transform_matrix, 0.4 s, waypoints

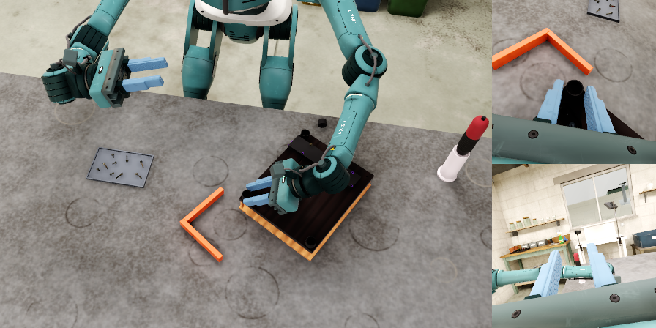R 566 -45 1138, -8 96 26, 100 9 0, 35. L 621 144 827, 1 -79 -61, -100 -1 -1, 29. Base. Camera 1177 222 1830, -53 -9 -84, -17 99 0
right matrix: 0.026 0.996 -0.083 0.566 -0.262 0.086 0.961 -0.045 0.965 -0.003 0.263 1.138; gripper: 0.035
left matrix: -0.001 -1.000 0.008 0.621 -0.610 -0.006 -0.792 0.144 0.792 -0.006 -0.610 0.827; gripper: 0.029
base: 0.000 0.000 0.000

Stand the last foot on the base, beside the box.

right matrix: 0.025 0.996 -0.082 0.565 -0.264 0.086 0.961 -0.045 0.964 -0.003 0.266 1.138
left matrix: -0.001 -1.000 0.009 0.620 -0.610 -0.006 -0.792 0.143 0.792 -0.006 -0.610 0.879
